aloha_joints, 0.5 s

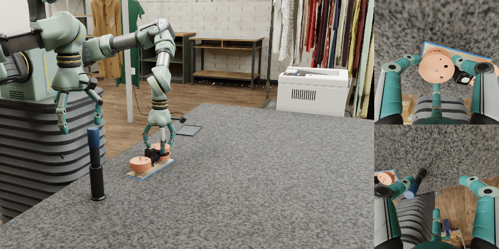R joints 111 60 -94 106 -121 127 -43, 447 -344 269, 0 0 -100, -71 -70 0, 100, tips 0 -58 146, 50 29 147, -50 29 146. L joints 108 13 -131 98 -90 60 3, 488 65 64, 0 0 -100, 59 -80 0, 69, tips 0 42 146, 37 -21 146, -37 -21 146. Torso joints 308. Base. Camera 1097 -1095 555, -38 88 -30, 92 40 0
[1.890, 0.219, -2.294, 1.708, -1.568, 1.055, 0.054, 0.48, 0.000, 0.042, 0.146, 0.037, -0.021, 0.146, -0.037, -0.021, 0.146, 1.944, 1.050, -1.636, 1.842, -2.109, 2.209, -0.749, 0.70, 0.000, -0.058, 0.146, 0.050, 0.029, 0.147, -0.050, 0.029, 0.146, 0.308, 0.000, 0.000, 0.000]

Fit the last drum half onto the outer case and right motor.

[1.880, 0.220, -2.299, 1.713, -1.586, 1.037, 0.065, 0.38, 0.000, 0.025, 0.143, 0.018, -0.010, 0.141, -0.017, -0.009, 0.141, 1.944, 1.050, -1.636, 1.842, -2.109, 2.209, -0.749, 0.70, 0.000, -0.058, 0.146, 0.051, 0.029, 0.147, -0.050, 0.029, 0.146, 0.308, 0.000, 0.000, 0.000]
